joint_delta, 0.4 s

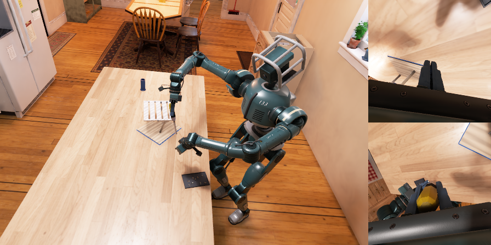R joints 115 54 -109 96 -68 64 -112, 530 -215 293, 26 37 -89, -44 -78 -45, 28. L joints 83 11 -99 67 -70 55 -26, 528 -75 120, -3 -52 -86, 95 24 -18, 2. Torso joints 383. Base. Camera 1072 779 1180, -41 -65 -64, -88 47 9

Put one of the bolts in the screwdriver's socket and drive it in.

R481484498511483469521487 L483501549519492461344498 B500500500
